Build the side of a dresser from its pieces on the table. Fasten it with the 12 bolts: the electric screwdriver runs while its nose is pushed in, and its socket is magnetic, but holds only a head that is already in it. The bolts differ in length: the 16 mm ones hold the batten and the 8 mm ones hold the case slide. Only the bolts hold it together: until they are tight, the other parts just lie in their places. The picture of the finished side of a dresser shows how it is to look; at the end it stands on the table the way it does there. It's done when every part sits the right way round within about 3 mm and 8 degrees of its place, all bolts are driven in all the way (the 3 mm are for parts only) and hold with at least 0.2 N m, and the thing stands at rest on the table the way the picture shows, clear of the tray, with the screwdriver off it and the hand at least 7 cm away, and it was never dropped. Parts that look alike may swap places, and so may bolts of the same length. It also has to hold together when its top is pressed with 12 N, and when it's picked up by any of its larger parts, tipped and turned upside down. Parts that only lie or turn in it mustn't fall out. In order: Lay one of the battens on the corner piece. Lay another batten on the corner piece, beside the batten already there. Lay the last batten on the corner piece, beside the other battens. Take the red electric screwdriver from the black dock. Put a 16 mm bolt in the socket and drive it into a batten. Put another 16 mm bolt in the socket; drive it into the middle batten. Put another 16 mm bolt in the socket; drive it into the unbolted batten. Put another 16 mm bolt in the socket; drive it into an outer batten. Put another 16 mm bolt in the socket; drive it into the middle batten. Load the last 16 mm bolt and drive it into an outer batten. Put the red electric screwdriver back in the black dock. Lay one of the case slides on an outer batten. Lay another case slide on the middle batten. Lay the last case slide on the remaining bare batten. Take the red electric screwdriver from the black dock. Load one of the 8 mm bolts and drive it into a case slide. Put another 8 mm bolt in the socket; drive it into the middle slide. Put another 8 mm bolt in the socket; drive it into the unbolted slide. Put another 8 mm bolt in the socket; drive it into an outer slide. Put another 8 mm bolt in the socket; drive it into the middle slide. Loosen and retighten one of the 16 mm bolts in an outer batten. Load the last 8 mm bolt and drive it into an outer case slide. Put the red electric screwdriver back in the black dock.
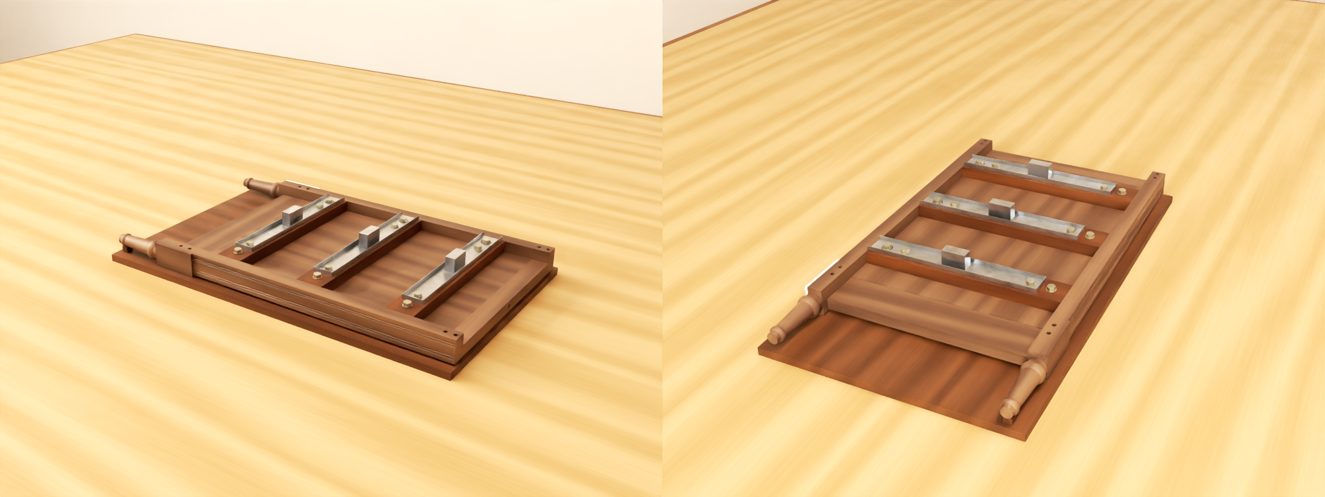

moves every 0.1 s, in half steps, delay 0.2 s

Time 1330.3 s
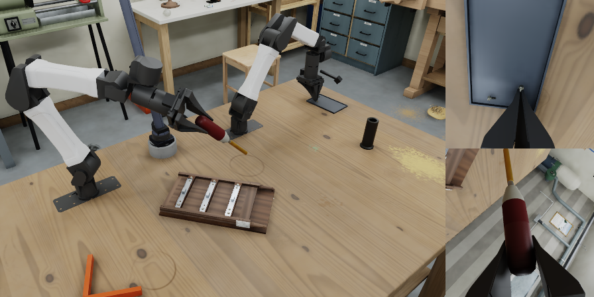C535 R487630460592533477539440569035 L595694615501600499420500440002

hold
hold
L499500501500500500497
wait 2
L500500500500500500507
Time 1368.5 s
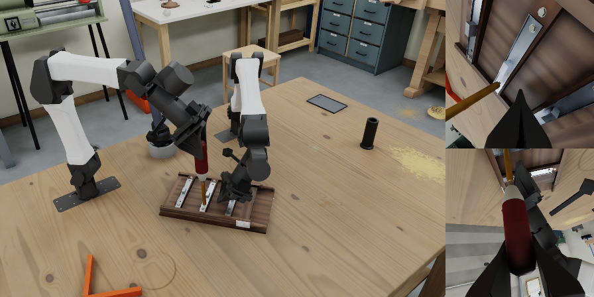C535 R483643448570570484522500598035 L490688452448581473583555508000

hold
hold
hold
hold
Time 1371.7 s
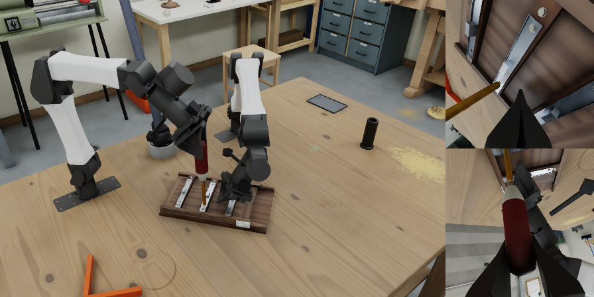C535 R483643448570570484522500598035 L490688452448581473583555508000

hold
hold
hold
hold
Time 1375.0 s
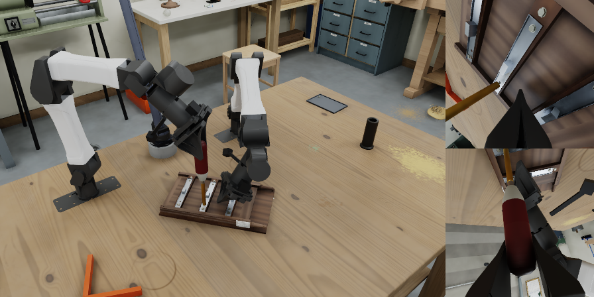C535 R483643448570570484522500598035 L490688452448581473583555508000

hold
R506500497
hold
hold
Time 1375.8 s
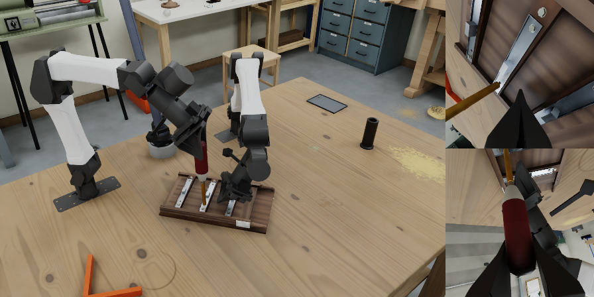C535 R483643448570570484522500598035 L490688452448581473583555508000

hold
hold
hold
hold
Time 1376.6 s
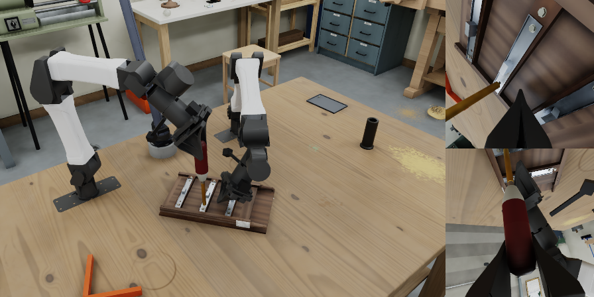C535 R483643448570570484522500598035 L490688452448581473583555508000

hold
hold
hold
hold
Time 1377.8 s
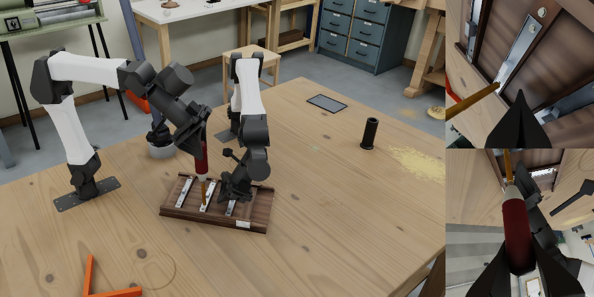C535 R483643448570570484522500598035 L490688452448581473583555508000

hold
hold
hold
hold
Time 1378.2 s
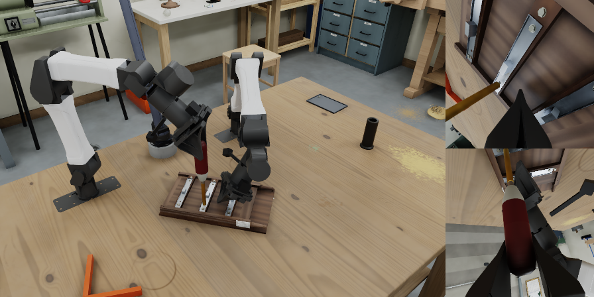C535 R483643448570570484522500598035 L490688452448581473583555508000

hold
hold
hold
hold
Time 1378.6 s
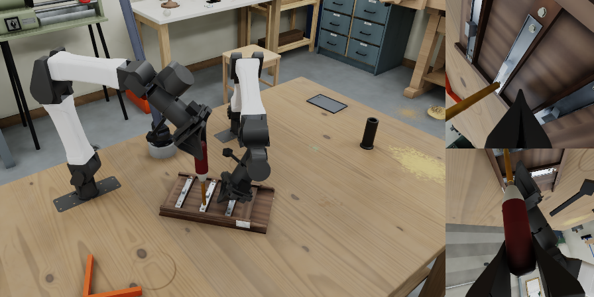C535 R483643448570570484522500598035 L490688452448581473583555508000

hold
hold
hold
hold
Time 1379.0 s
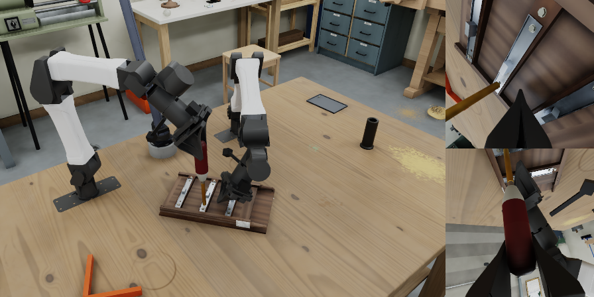C535 R483643448570570484522500598035 L490688452448581473583555508000

hold
hold
hold
hold
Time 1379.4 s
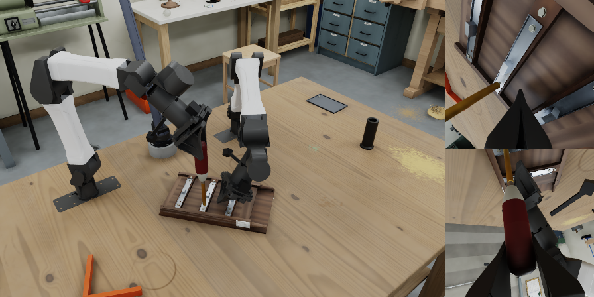C535 R483643448570570484522500598035 L490688452448581473583555508000

hold
hold
hold
hold
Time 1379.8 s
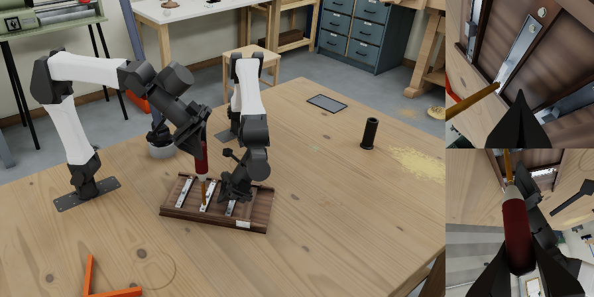C535 R483643448570570484522500598035 L490688452448581473583555508000

hold
hold
hold
hold
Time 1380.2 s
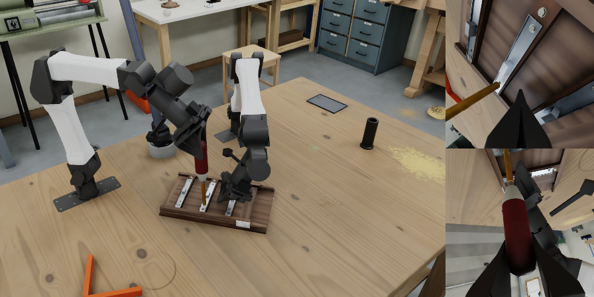C535 R483643448570570484522500598035 L490688452448581473583555508000

hold
hold
hold
hold
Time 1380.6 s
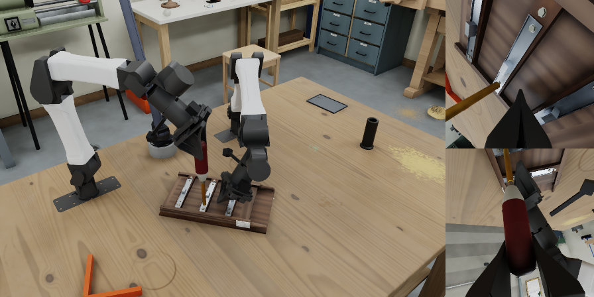C535 R483643448570570484522500598035 L490688452448581473583555508000

hold
R507498498500500497500
R510488496498500493500
R511480497497500492500
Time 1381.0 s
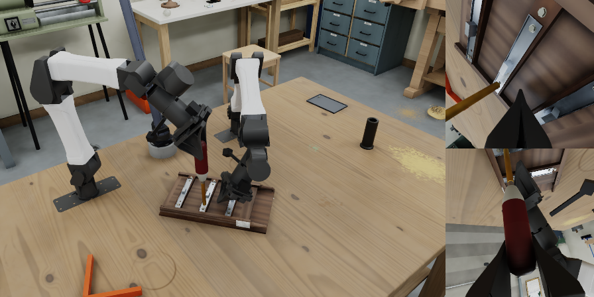C535 R483643448570570484522500598035 L490688452448581473583555508000

R514482500
hold
R511488494
R511488491
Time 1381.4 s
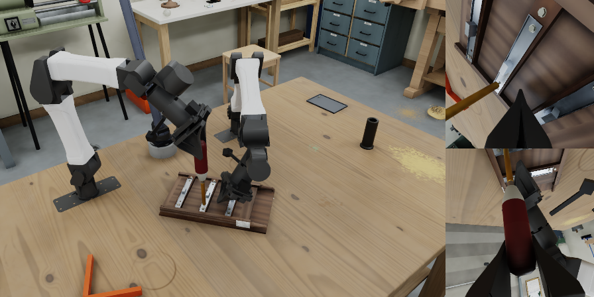C535 R483643448570570484522500598035 L490688452448581473583555508000

R514488497
R516486501
R514486497
R514486494
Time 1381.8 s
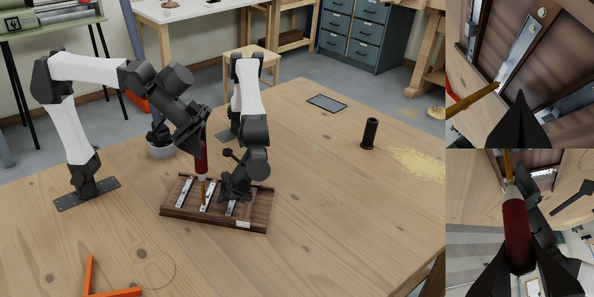C535 R483643448570570484522500598035 L490688452448581473583555508000

R514488494
R513490496498500493500
R511492497
R510494498499500496500
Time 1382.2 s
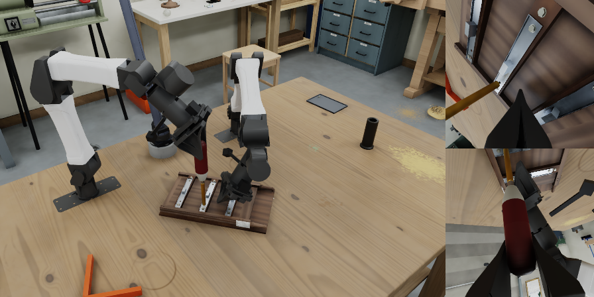C535 R483643448570570484522500598035 L490688452448581473583555508000

R510496498500500497500
R508498497
R507498498500500497500
hold
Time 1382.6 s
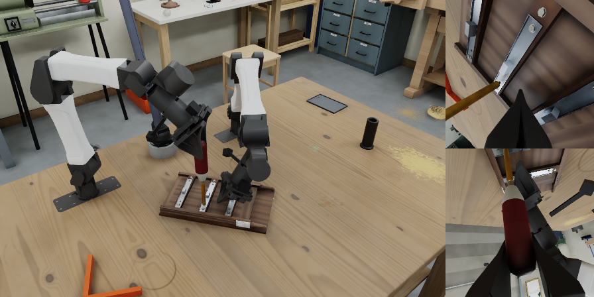C535 R483643448570570484522500598035 L490688452448581473583555508000

hold
hold
hold
hold
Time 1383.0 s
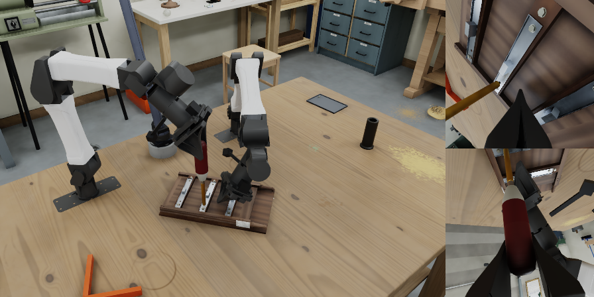C535 R483643448570570484522500598035 L490688452448581473583555508000

hold
hold
hold
hold
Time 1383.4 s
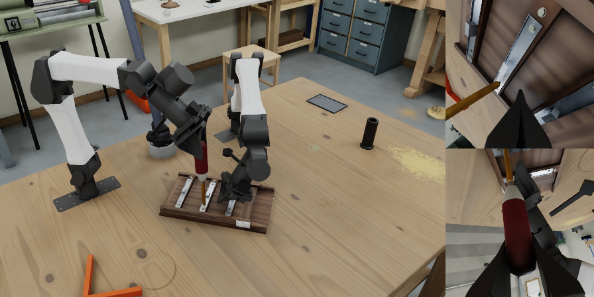C535 R483643448570570484522500598035 L490688452448581473583555508000

hold
hold
hold
hold
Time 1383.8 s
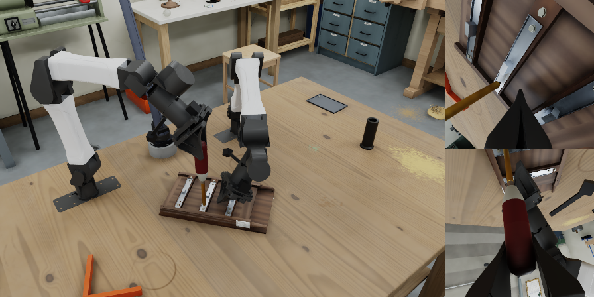C535 R483643448570570484522500598035 L490688452448581473583555508000

hold
hold
hold
hold
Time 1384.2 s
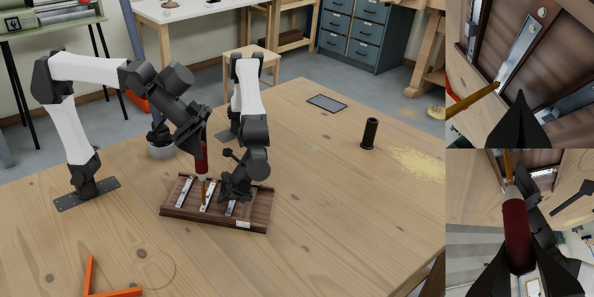C535 R483643448570570484522500598035 L490688452448581473583555508000

hold
hold
hold
hold
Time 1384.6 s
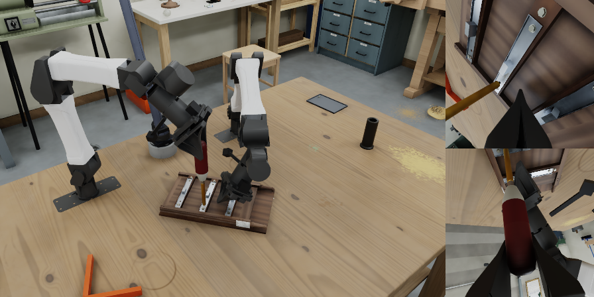C535 R483643448570570484522500598035 L490688452448581473583555508000

hold
hold
hold
hold
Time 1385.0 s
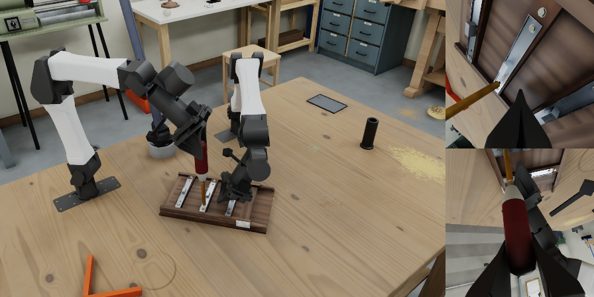C535 R483643448570570484522500598035 L490688452448581473583555508000

hold
hold
hold
hold
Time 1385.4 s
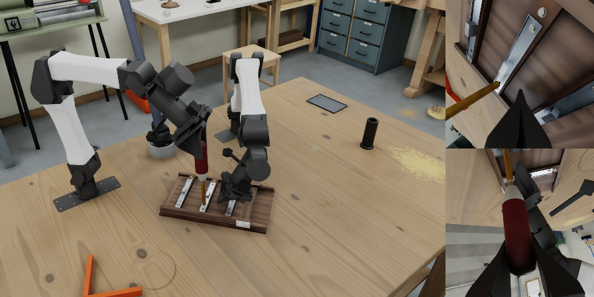C535 R483643448570570484522500598035 L490688452448581473583555508000

hold
hold
hold
hold
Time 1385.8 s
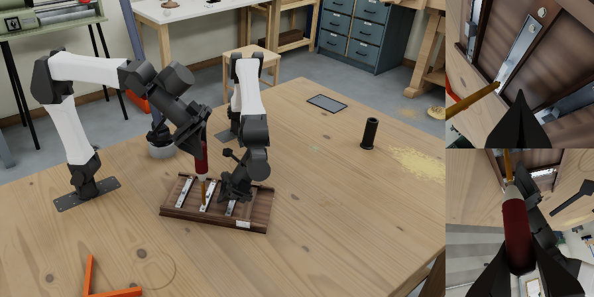C535 R483643448570570484522500598035 L490688452448581473583555508000

hold
hold
hold
hold
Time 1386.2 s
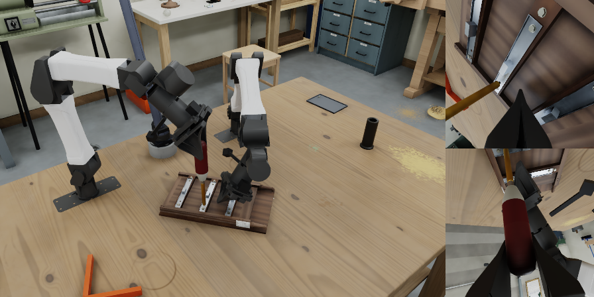C535 R483643448570570484522500598035 L490688452448581473583555508000

hold
hold
hold
hold
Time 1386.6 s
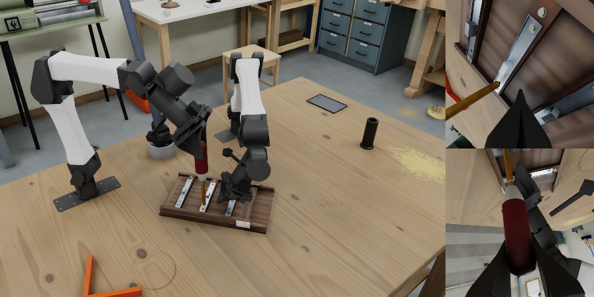C535 R483643448570570484522500598035 L490688452448581473583555508000

hold
hold
hold
hold
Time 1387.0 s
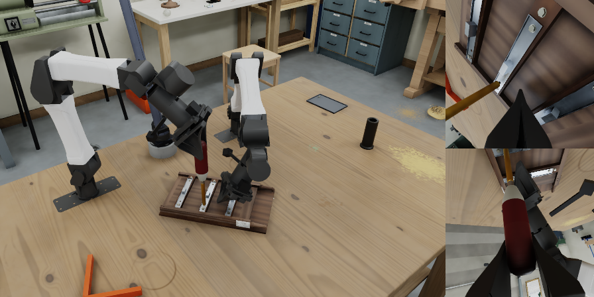C535 R483643448570570484522500598035 L490688452448581473583555508000

hold
hold
L501502499
R506500500 L501504499
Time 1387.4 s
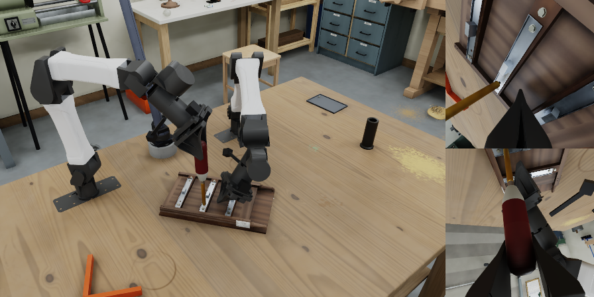C535 R483643448570570484522500598035 L490688452448581473583555508000

R504502499500500500500 L503506500
R500506497 L503508503500500500500
R497510500500498503500 L503508503
R493516502500498506500 L503510503501500499500
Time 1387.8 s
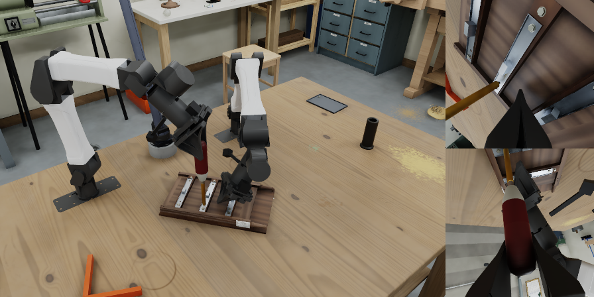C535 R483643448570570484522500598035 L490689452448581473583555508000

R489520500502500510500 L504510501
R484524502503500511500
R480528503503500514500 L504510501501500496500
R477528503
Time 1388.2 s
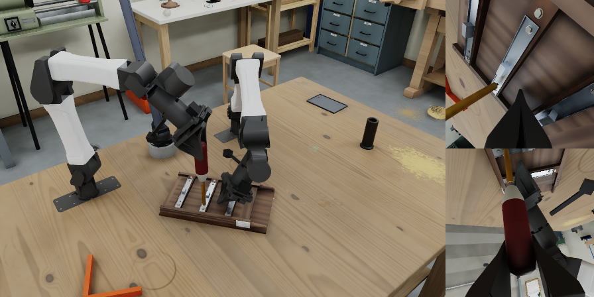C535 R483644448570570485522500598035 L491689452448581473583556508000

R476528505502500516500
R476528505
hold
R476528505
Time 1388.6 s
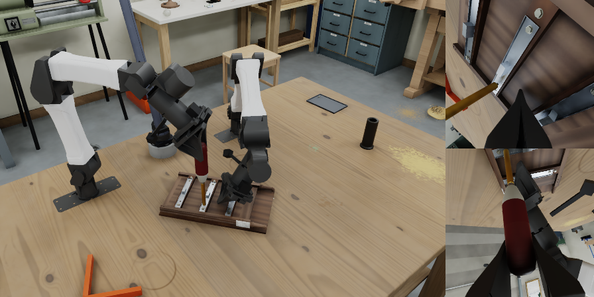C535 R483644448570570485522500598035 L491689452448581473583556508000

R475528503503500517500
hold
R475530503
hold
